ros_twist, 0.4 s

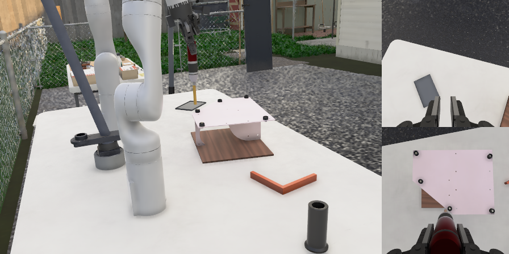R 323 36 357, 23 -4 -97, -19 -98 0, 32. L 479 450 381, 40 11 -91, 27 -96 0, 14. Camera -79 -1207 510, 28 91 -32, 95 -31 -6

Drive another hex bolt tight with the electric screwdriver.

right_twist: {linear: {x: 0.022, y: -0.031, z: -0.003}, angular: {x: 0.01, y: 0.08, z: 0.00}}
right_gripper: {position: 0.022}
left_twist: {linear: {x: 0.000, y: 0.000, z: 0.000}, angular: {x: 0.00, y: 0.00, z: 0.00}}
left_gripper: {position: 0.014}
